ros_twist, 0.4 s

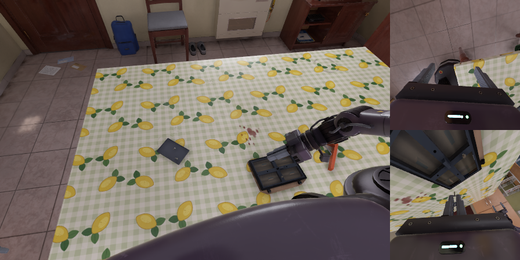R 318 -395 81, 18 70 -69, -81 51 30, 6. L 263 458 132, 0 0 -100, 86 -51 1, 98. Base. Head -20 55. Camera 120 -25 698, 54 -20 -82, -34 -94 0

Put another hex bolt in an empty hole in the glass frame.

right_twist: {linear: {x: -0.082, y: -0.144, z: -0.036}, angular: {x: 0.17, y: -0.73, z: 0.49}}
right_gripper: {position: 0.003}
left_twist: {linear: {x: 0.000, y: -0.001, z: 0.000}, angular: {x: 0.00, y: 0.00, z: 0.00}}
left_gripper: {position: 0.098}
cmd_vel: {linear: {x: 0.000, y: 0.000}, angular: {z: 0.000}}
head: {pan: 0.00, tilt: 0.00}
